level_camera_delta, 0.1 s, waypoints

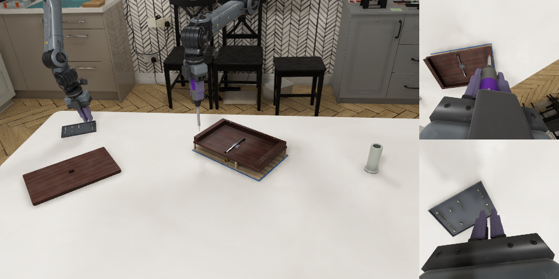R -565 752 1379, 17 98 9, 99 -17 0, 12. L -73 574 1203, 0 100 0, -49 -1 87, 35. Base. Camera 812, -3 54 84, 100 5 0

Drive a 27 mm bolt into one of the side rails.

R455515510492484514500 L501506499499500501490 B500500500
